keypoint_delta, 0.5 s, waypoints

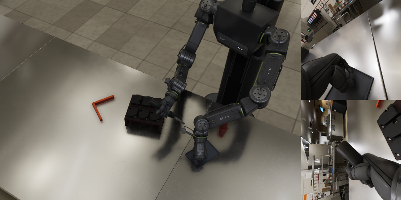R 51 1098 841, 0 -31 -95, -75 63 -20, 0, tips 30 55 85, 17 30 59, 5 29 59, -8 25 56, -18 25 53. L 212 1324 729, -9 100 0, -6 0 100, 0, tips 15 -33 90, 16 -44 91, 6 -38 53, -9 -34 49, -18 -35 44. Base. Camera 1326, 0 76 65, 100 0 0

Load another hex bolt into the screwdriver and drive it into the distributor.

R501499500500500501500500501t498503499i501508488m500509489r499512488l500510485 L500492499500501505500501496t500497499i500502499m500500503r500499501l500500501 B500500500
